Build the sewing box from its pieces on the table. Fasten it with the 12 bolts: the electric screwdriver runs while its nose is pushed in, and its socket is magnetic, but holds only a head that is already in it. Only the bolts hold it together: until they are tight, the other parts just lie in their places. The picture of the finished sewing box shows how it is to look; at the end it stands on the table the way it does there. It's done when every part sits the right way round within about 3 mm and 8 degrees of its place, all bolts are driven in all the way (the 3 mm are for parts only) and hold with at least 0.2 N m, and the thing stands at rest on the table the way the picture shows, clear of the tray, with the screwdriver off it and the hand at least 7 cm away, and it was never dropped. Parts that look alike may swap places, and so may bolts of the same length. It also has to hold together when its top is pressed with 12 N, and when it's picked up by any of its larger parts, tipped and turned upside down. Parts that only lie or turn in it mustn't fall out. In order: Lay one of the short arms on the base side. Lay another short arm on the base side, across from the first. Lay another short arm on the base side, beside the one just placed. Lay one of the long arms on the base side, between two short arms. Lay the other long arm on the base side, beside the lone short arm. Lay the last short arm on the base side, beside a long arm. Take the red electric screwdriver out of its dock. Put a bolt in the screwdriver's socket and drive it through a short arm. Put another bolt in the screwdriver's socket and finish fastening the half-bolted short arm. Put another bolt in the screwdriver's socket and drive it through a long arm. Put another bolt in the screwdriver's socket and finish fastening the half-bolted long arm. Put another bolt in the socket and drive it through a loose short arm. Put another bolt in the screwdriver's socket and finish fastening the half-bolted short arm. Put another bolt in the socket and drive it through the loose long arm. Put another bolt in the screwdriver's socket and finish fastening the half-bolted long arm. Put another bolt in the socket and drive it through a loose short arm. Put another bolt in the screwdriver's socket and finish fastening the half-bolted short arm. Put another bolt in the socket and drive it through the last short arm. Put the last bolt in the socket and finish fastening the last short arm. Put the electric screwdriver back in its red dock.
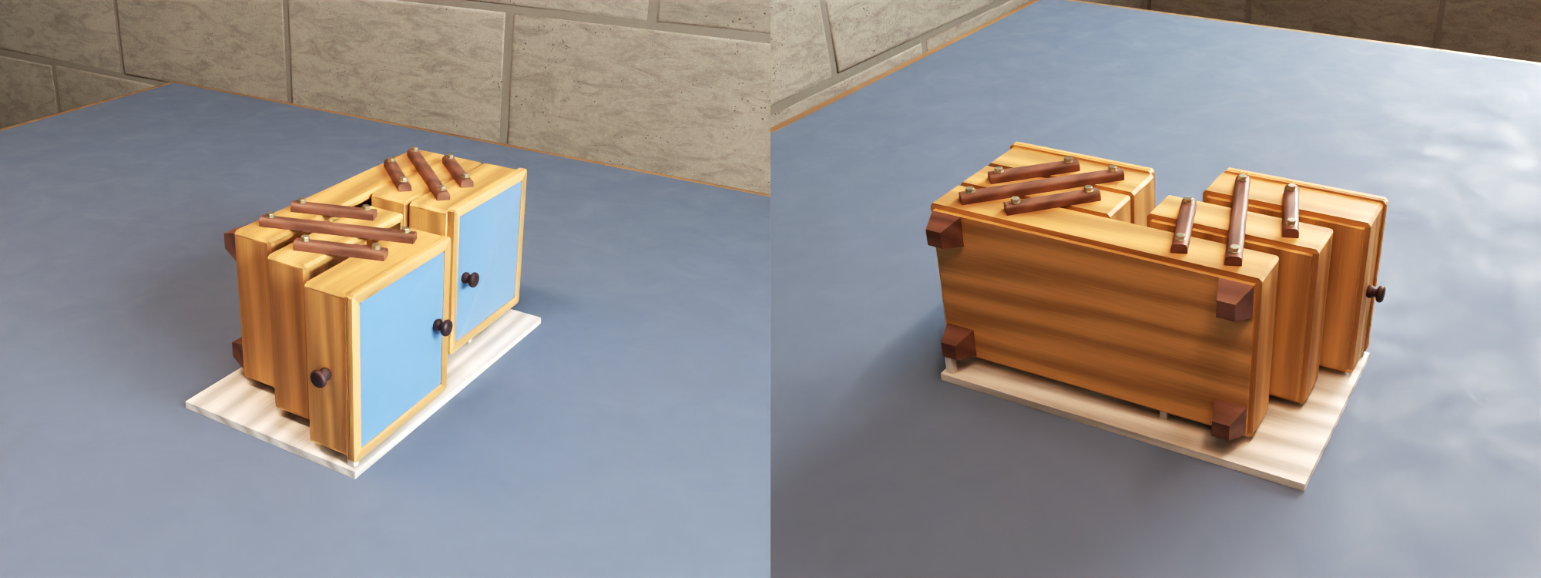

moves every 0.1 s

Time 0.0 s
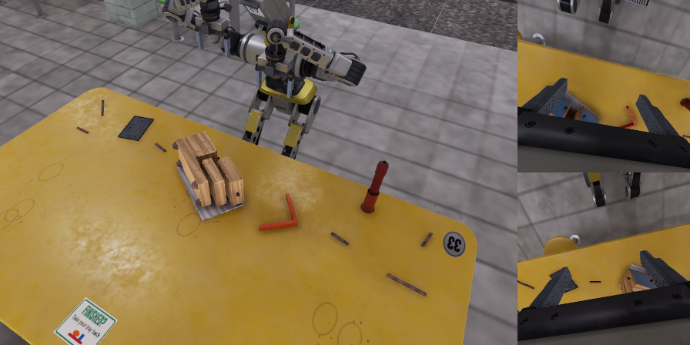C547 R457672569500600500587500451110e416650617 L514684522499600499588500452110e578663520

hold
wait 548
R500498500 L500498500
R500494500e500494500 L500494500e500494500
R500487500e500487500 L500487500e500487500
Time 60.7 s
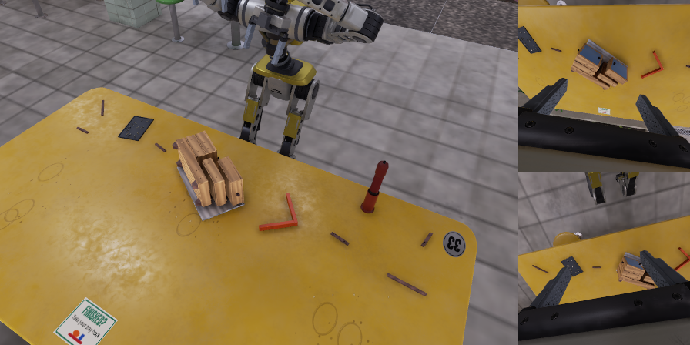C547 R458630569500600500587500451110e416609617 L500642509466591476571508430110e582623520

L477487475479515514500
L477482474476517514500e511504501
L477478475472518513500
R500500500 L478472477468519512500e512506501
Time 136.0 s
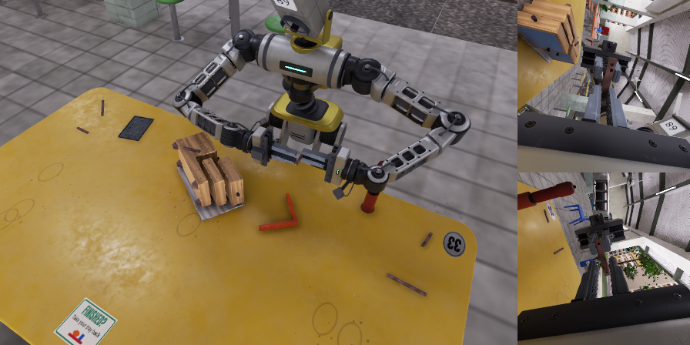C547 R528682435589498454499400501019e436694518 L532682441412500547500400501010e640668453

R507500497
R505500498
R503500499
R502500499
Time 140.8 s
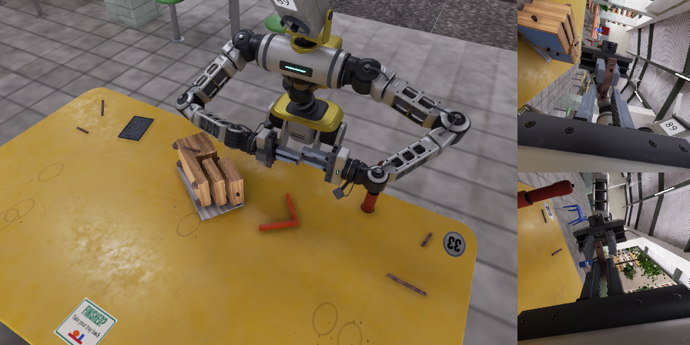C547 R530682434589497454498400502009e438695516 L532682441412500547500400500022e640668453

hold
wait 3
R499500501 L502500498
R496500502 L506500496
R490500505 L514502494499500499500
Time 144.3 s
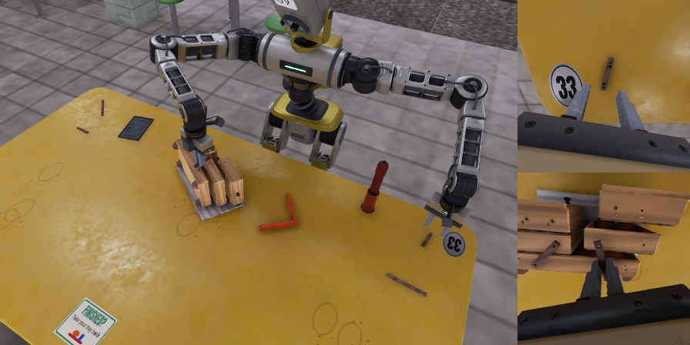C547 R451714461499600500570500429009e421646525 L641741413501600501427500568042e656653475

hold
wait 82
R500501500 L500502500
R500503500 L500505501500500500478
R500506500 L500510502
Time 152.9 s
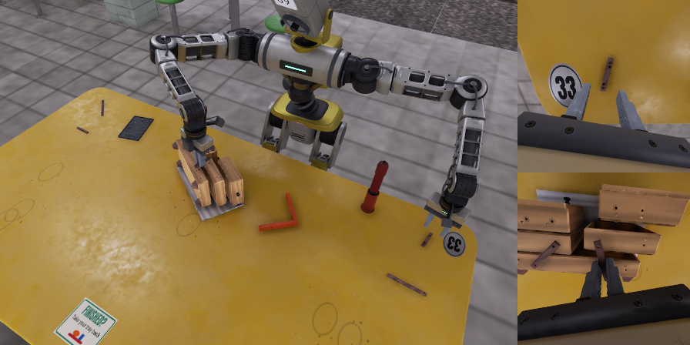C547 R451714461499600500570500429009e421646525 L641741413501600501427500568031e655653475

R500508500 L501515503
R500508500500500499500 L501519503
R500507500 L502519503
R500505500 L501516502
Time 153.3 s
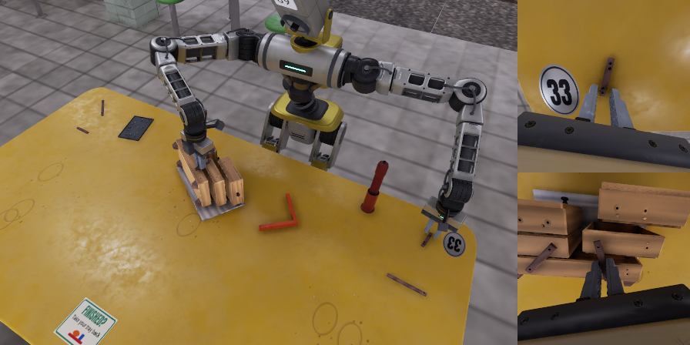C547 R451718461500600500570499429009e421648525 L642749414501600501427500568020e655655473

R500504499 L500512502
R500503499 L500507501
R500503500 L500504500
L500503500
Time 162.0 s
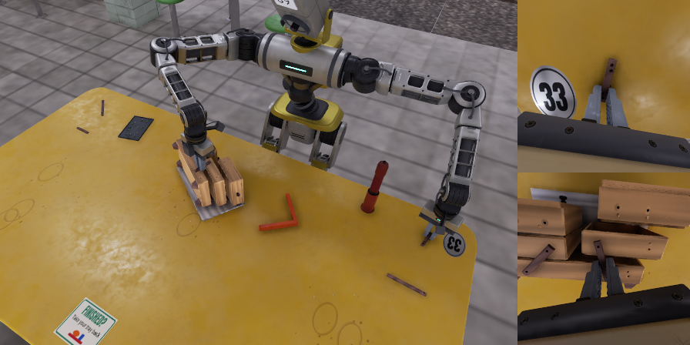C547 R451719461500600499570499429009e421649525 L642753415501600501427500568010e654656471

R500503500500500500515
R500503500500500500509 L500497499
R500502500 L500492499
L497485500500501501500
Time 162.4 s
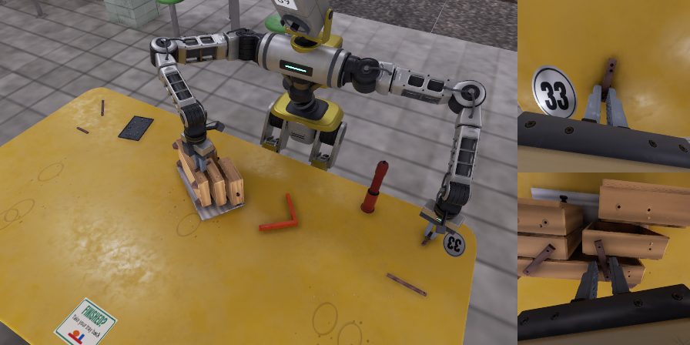C547 R451719461500600499570500429019e421649525 L642751415501600501427500568010e654655472

L494479501500503502500
R501499499 L486473502501508506500
R501494500 L477470502502514510500
R505485499499501498500 L468471503503519513500
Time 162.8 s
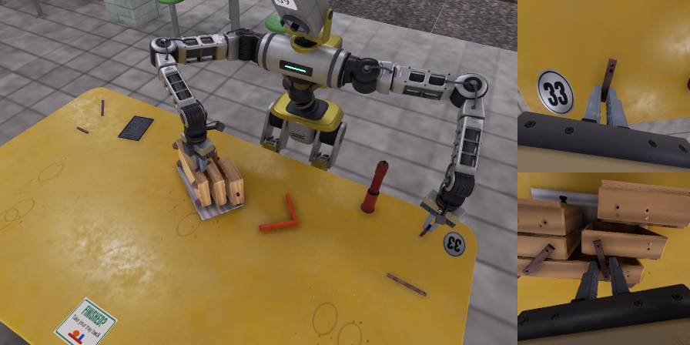C547 R451718461500600500570500429018e421648525 L636741416493600502435493576010e656652476

R510477497497502495513 L462471505504522516500
R521472493494503488500 L459471506504523517500
R532470490492504482500 L458471507503523518500
R541470487490505478500e497500508 L458472507502523518500
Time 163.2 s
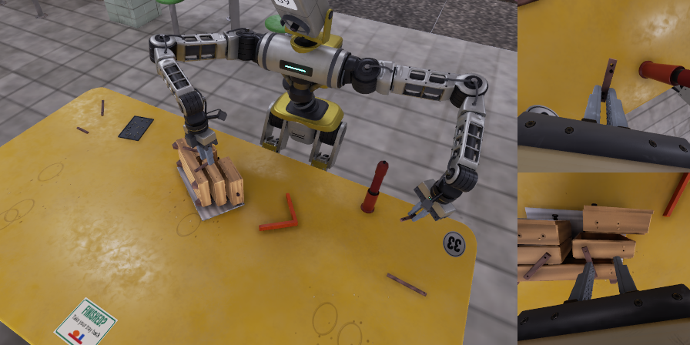C547 R460707458516598491566483426031e420647528 L619728418471595513467477592010e656652475

R546470486490506475500 L458472506500522519500
R547470486490507473500 L458471505498521520500
R546470486490507473500 L458470505497521521500
R545469486490506473500 L458470505496520522500
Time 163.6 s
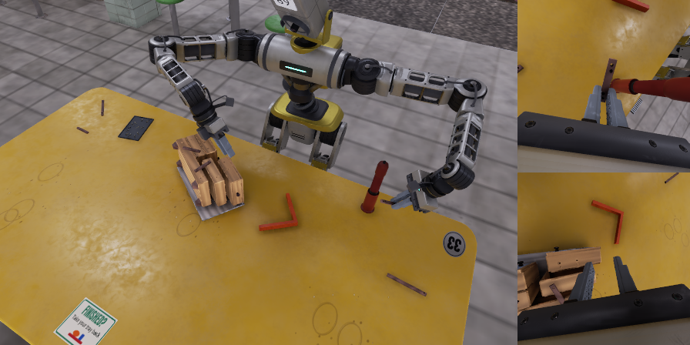C547 R480694452549583474546451426031e419650530 L601716421451584524505475597010e655655472

R545466486491505472500e499512500 L458470505495519523500
R545466487491504472500 L459469505494518523500
R546466487492504472500 L459469505493517523500
R546467487492504472500 L459468505492516524500
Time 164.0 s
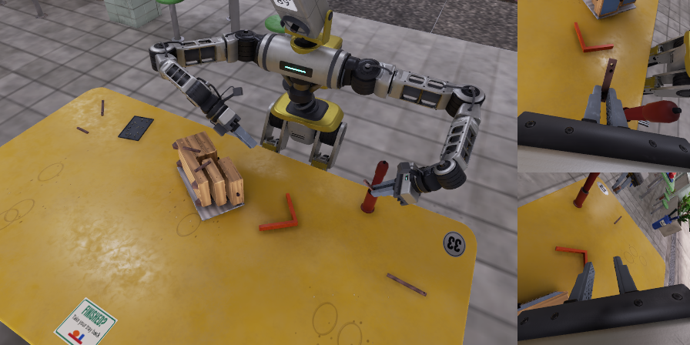C547 R499679446575554461516429432031e419656528 L583703423434567534538491592010e652657468

R545467489492503472500 L460468505491514525500
R544467490493502472500 L461469505490513525500
R543468490493501473500 L462469504490512524500
R538474489494501477500 L462469503489510525500
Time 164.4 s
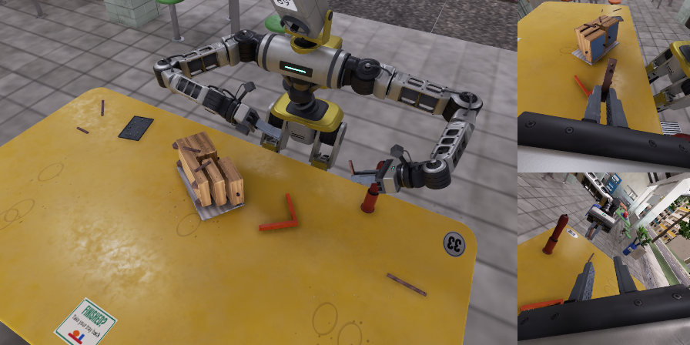C547 R518665442588516455483422440031e423667521 L566689425421546541554521582010e649660463

R531481489496501483500 L462468503488508526500e491502488
R521490491498501491500 L461468505487506526500
R513496495 L460468505487505526500
R506501498500500499500 L462470505488504525500
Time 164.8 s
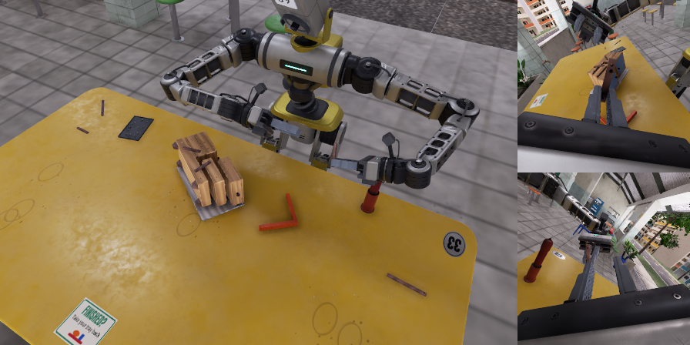C547 R528660438588501453470424443031e429672514 L549675427412521543547555569010e645661457

R502500499 L465472505488504523500e486506485
L469478506490503518500
L473484507493502513500
L481492506497501508500
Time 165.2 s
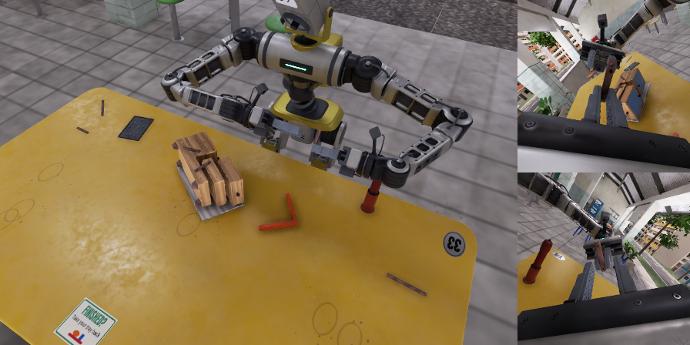C547 R529660438589500454470424443031e430673514 L536666429411503546532575557010e639665451

L488496504
L495499503
hold
L500501500
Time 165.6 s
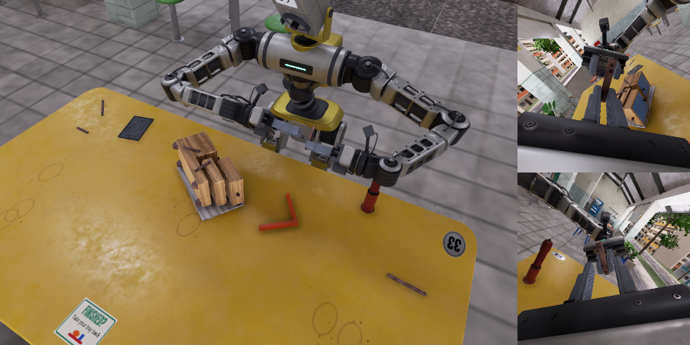C547 R529660438589500454470424443031e430673514 L532665431411500546530577557010e637665450

hold
hold
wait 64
R502500499
R505501497500500500487
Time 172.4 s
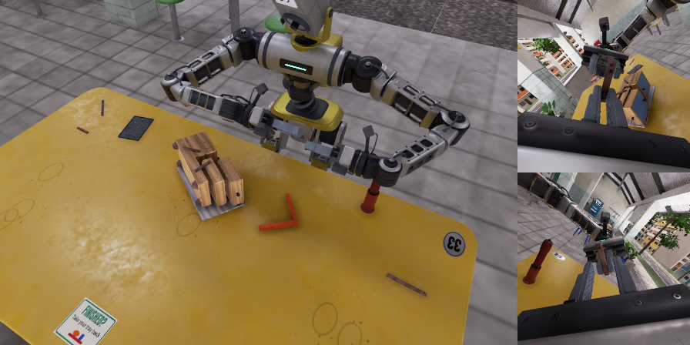C547 R529660438589500454470424443031e430673513 L532665431411501546530577557010e637666450

R509501496
R511502495500499501500
R512502496
R511501496
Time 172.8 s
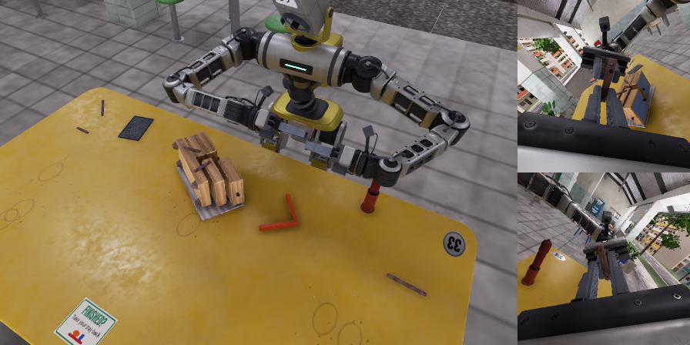C547 R533661436589501455471424442018e432672510 L532665431411501546530577557010e637666450

R508500496
R505500497
R503500498
hold
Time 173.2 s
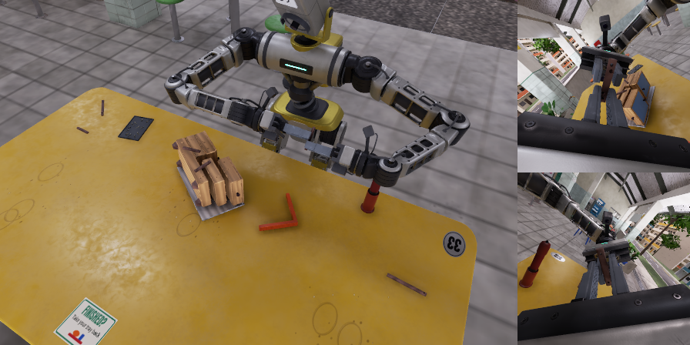C547 R536661434589501455471424442018e434671507 L532665431411501546530577557010e637666450

R500500499
R500500499500500500481
hold
hold
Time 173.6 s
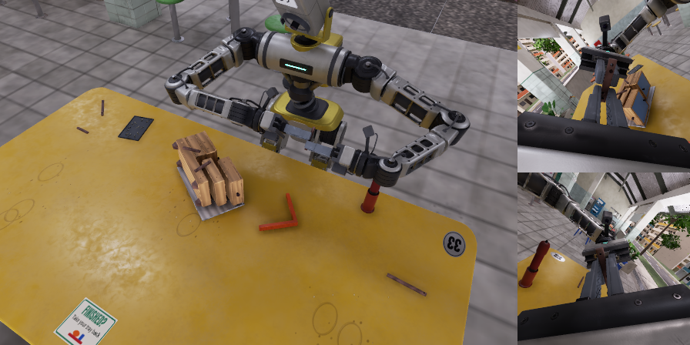C547 R536661434589501455471424442009e434671507 L532665431411500546530576557010e637666450

hold
L500500500499500500500
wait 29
L500500500500500500514
L500500500500500500512
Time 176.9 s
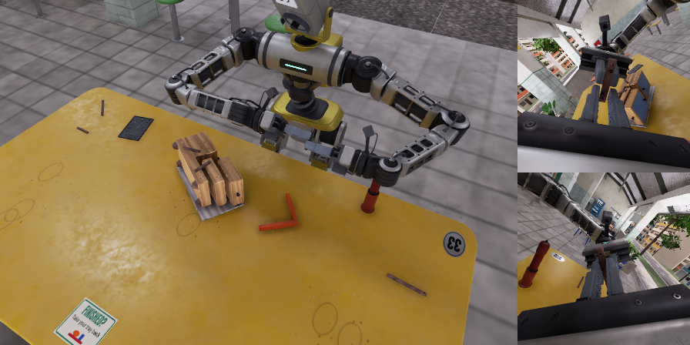C547 R536661434589501455471423442009e434671507 L532665431411501546530577557024e637666450

hold
hold
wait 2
R500500501 L501500499
R498500502 L505500498
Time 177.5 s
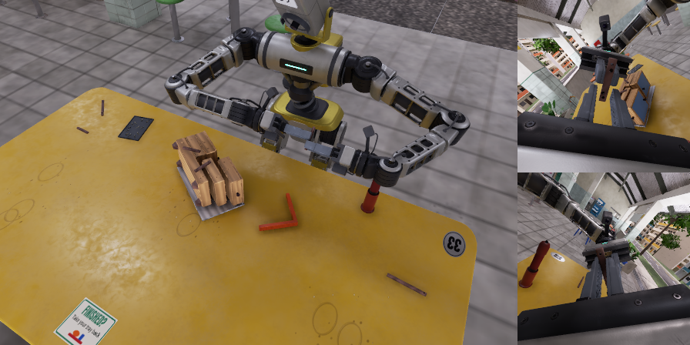C547 R536661434589501455471424442009e434671507 L533665430411501546530577557022e637666450

R493500503500500501500 L511500495500500499500
R486501506500500502500 L518503490500500497500
R479505510501500505500 L524508485500500494520
R473514511503499510500 L528517481500499488500
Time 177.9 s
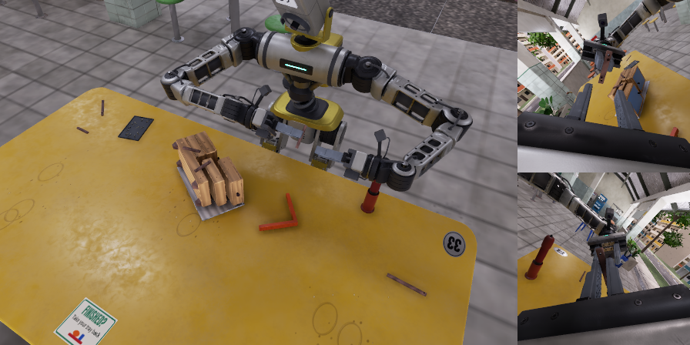C547 R529662437589506454475423442009e430670512 L541667425411507546535575557042e639664452

R469522511504498517500 L531526477499498482500
R466528511506498524500 L533533475499498478500
R464531511507498528500 L534536474499498476500
R464533511508497530500e493461511 L534537474499497475500
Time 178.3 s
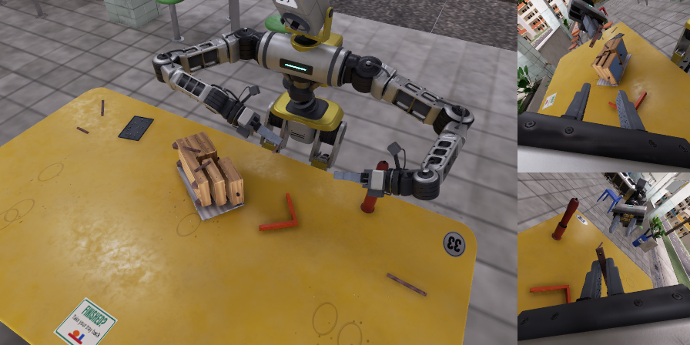C547 R514675442582541459505425434009e423659520 L556681414417536543555560557042e640663452

R463534510508497530500 L534538474499496476500e495497495
R463534510508496529500 L533538475498495476500
R462534510509495529500e503477499 L533539474498494476500
R462530511509495529500 L534535473497493476500
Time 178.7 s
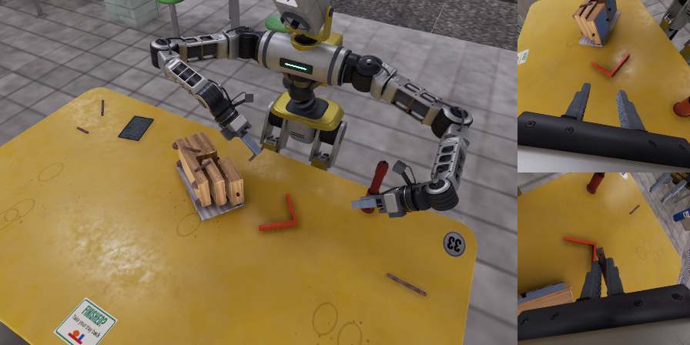C547 R498689447558576471538443428009e423647521 L570697403431564535568540561042e638662450

R462531512510494529500 L535536474497493476500
R462532513511494529500 L535536473496492477500
R462531513511494528500 L534535472496491477500
R463530514511493526500e512487488 L534535473495491477500
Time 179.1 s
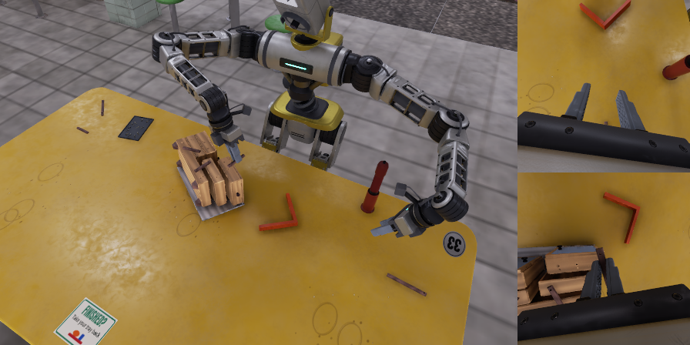C547 R481702452524596488562475426009e426640518 L586712392453585525570519569042e634662447

R466528512510494524500 L534534474494491478500e492500493
R472525509508495519500 L535534474493490478500
R481520505505497512500 L535533474492490479500
R491516503503499505500 L535535475492490479500
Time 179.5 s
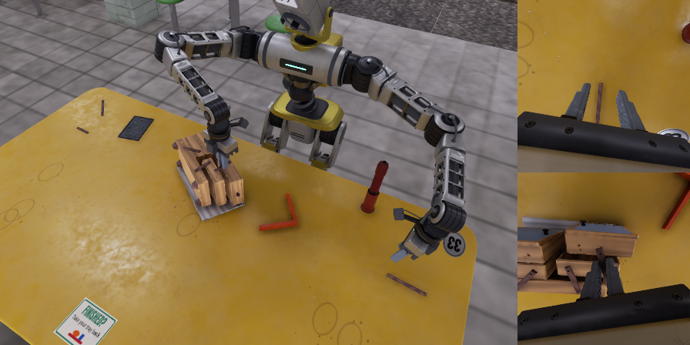C547 R471712456501600499570499428009e430638513 L601726381480597511564505577042e631663444

R498509500501500502500 L532534476492490481500
L526531480493492484500
R501501500 L519526485495495489500
L510519492497497494500
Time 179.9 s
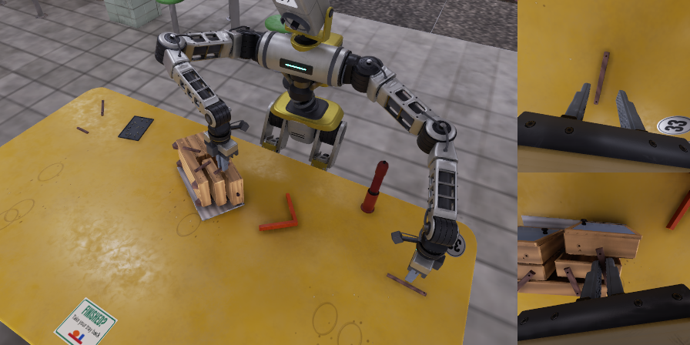C547 R471714456500600500570500428009e431639512 L611738373500600501556499583042e625667441

L503511497
L500505499499500499500
hold
hold
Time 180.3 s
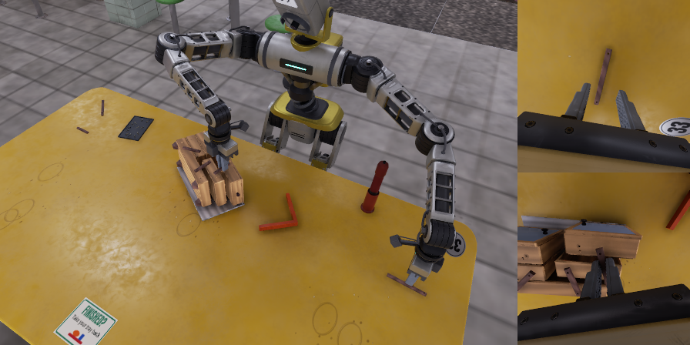C547 R471714456500600500570500428009e430639512 L611740373501600500555499583042e624668441

hold
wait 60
R500502500 L500503499
R500504499 L500508499500500500478
R501506499 L500514498
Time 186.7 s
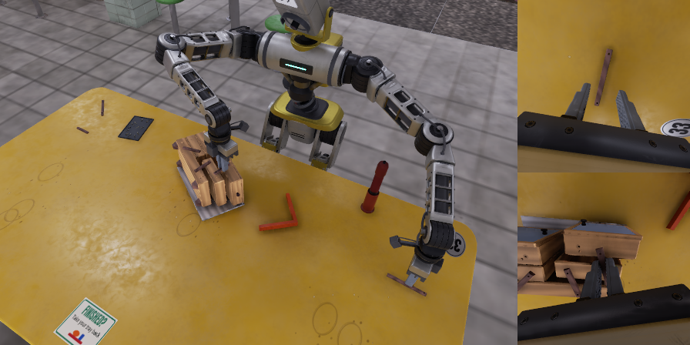C547 R471715456500600500570500428009e430639512 L611742373501600500555499583034e624669440

R501507499 L501518497
R500508500 L500519498
R499507500 L500517499
R500505500 L500513499
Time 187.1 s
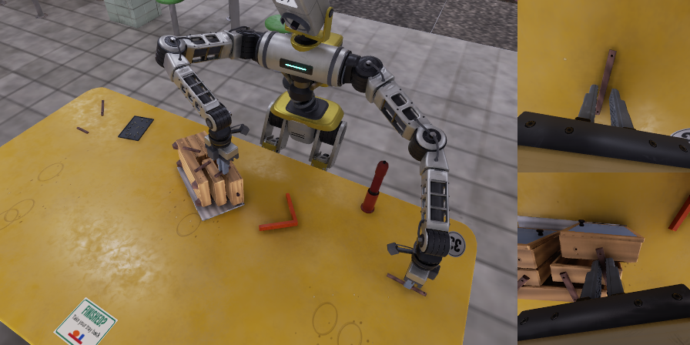C547 R471718456500600500570500428009e431641511 L611749372501600500555499583020e620672439

R500503500 L500510499
R500502501 L500506500
R500502501 L501504500
hold
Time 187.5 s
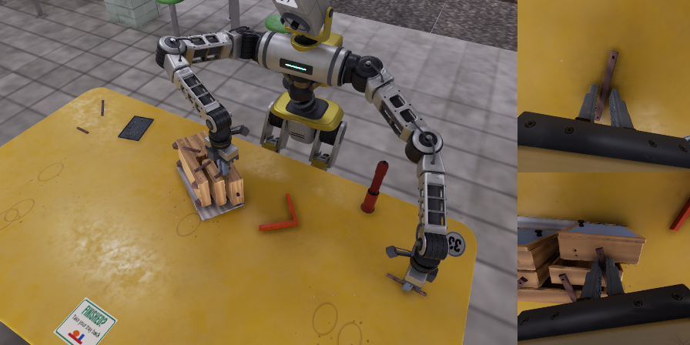C547 R471719456500600500570500428009e431641511 L612752372501600500555499583020e618674439

hold
L499500500500499500480
hold
R500501500
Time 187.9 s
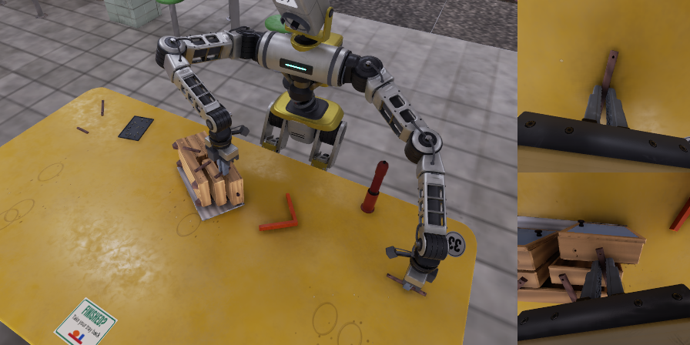C547 R471719456500600500570500428009e431641511 L611753372501600500555499584010e618674439

hold
hold
hold
hold
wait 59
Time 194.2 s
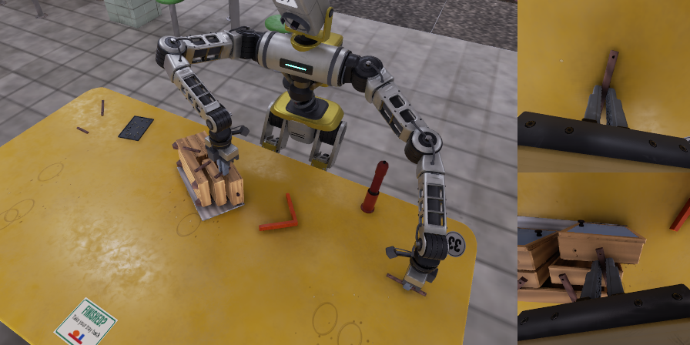C547 R471719456500600500570500428009e431641511 L611753372501600500555499584010e618674439

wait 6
R500501500500500500514 L500499500
R500501500500500500510 L500496500
L499490500
L498482502501501501500
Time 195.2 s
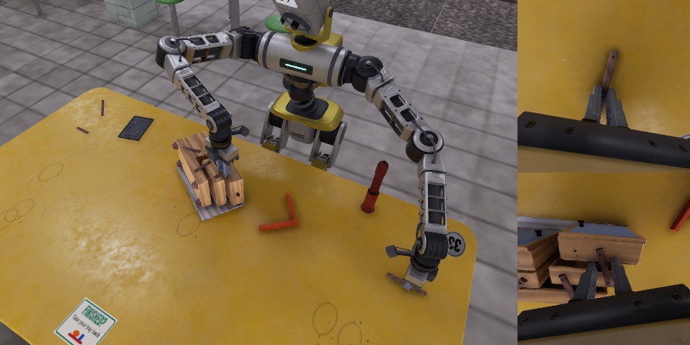C547 R471719456500600500570500428023e431641511 L611751372501600500555499584010e619673439

R500499500 L495475507503501503500
R500495500 L488471514505501506500
R501489500500499499506 L482469522508501509500
R503481499499497498500 L478467529510502512500
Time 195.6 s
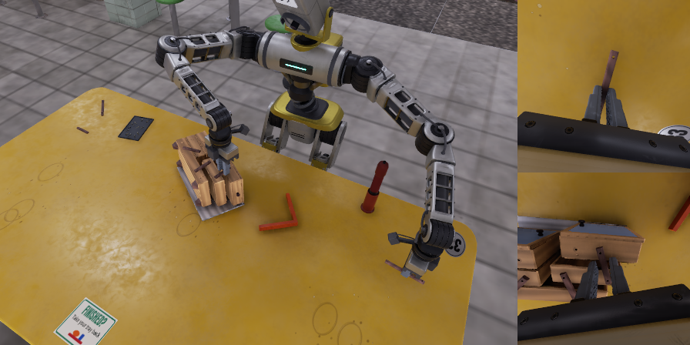C547 R471717456500600500570500429019e430640512 L607739377493600507556498583010e626668441

R508474499496494495500 L476466532512502514500
R516470497492490491500 L475467532512503514500
R524471495489485487500 L474467531512503514500
R533473493486482484500 L475467531512502514500
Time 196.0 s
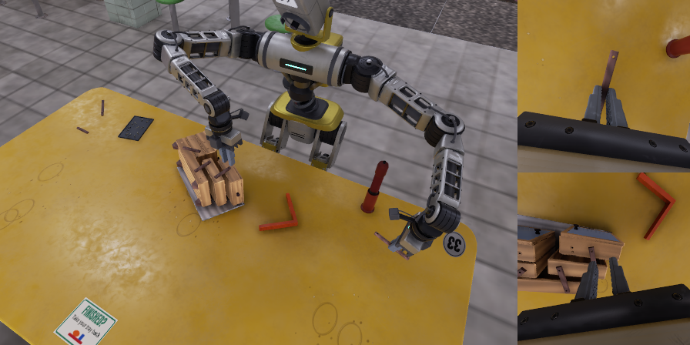C547 R477705454513599490579484441019e428638517 L596725390475594523560496580010e632664445

R538475493484480484500 L476466531512502514500
R541478494482480485500 L474466532512502514500
R542479494480481485500e494510507 L473466532512502515500e509493507
R542480493478482485500 L475466532512502515500
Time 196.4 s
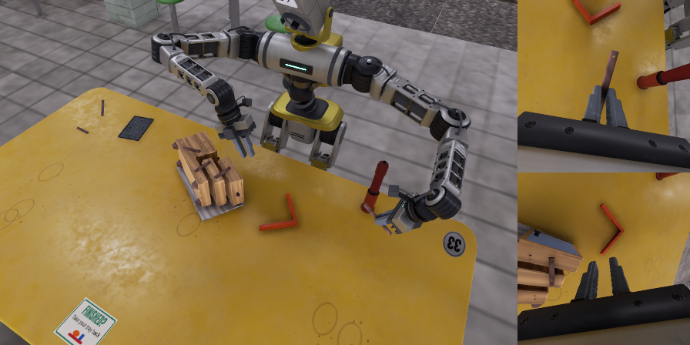C547 R494695452540588473584453473019e425642520 L585711404458582539563495578010e636662449

R542479493477483486500 L476464531512502515500
R541479494477484487500 L476465531512502515500
R540479495476485488500 L476465531511502515500
R540479495474487489500 L476465531511501515500
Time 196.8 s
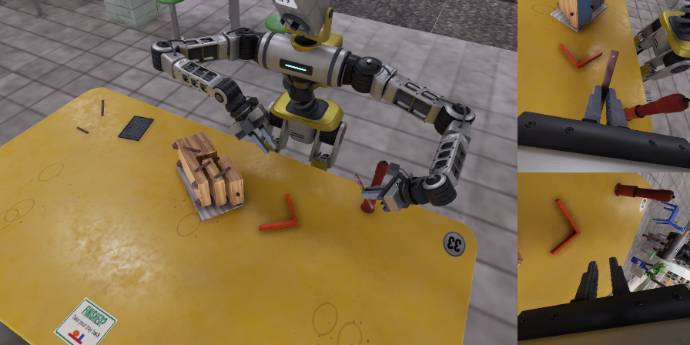C547 R512686449563566459575436513019e424649520 L575696417444564552566497575010e640660452

R540478496473488489500e503514492 L476465530511501514500
R539478495473489489500 L477466529510501514500e506497507
R537478495473491490500e508515487 L480471525509501512500
R534480496475493491500 L487481518507501509500e504503504
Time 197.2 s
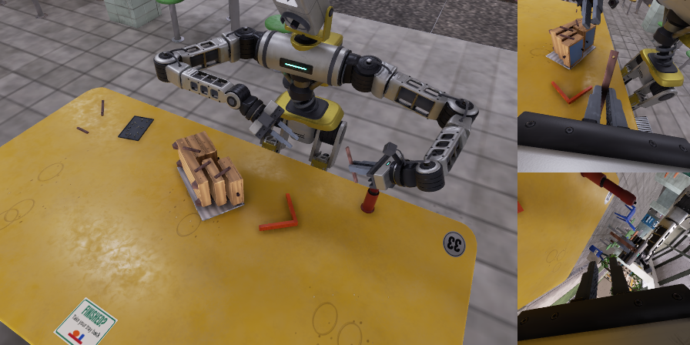C547 R529677447578536450561438550019e426656515 L566682430434544561568499574010e643660455

R529480497478495493500 L492486510504500506500
R521486499484497495500 L496494505
R512494499491498497500
R505496498496499498500
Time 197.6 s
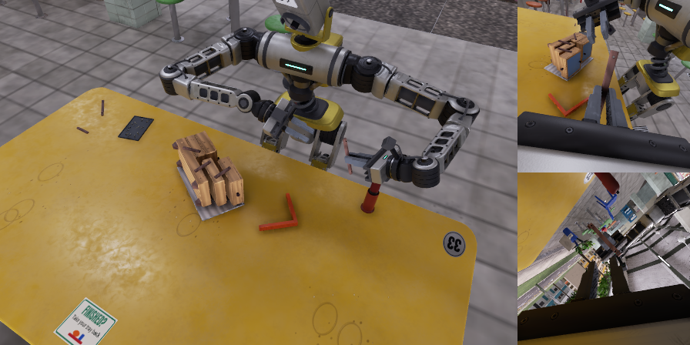C547 R538671446584518448553448567019e430665511 L564679433432538563568500574010e644659456

L500500500
hold
hold
hold
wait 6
